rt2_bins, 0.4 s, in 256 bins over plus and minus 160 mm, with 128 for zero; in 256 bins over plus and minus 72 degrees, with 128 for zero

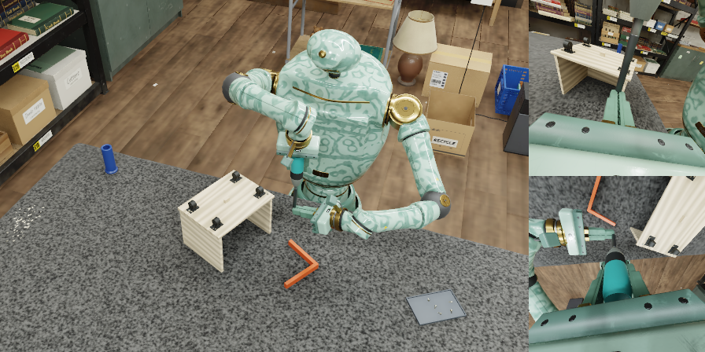R 487 -7 1114, -26 -4 -97, 17 -99 0, 37. L 492 4 945, -17 -96 -24, -99 17 0, 1. Base. Camera 1602 268 2087, -71 -24 -66, -33 94 2

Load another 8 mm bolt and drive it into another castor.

0 128 128 128 128 128 128 255 128 128 127 128 128 128 217 128 128 128
